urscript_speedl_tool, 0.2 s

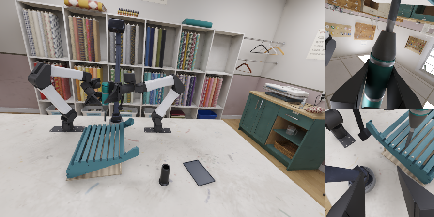R -351 360 907, 69 62 -39, -42 -10 -90, 62. L -299 302 778, -65 6 -76, 76 3 -65, 37. Camera 556, 4 37 93, 99 -11 0

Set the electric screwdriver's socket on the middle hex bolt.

speedl(in_tool([0.000, 0.000, 0.000, 0.00, 0.00, 0.00]), a=5) # right
rq_move(44) # right
speedl(in_tool([0.065, -0.015, 0.017, 0.12, 0.08, 0.06]), a=5) # left
rq_move(162) # left
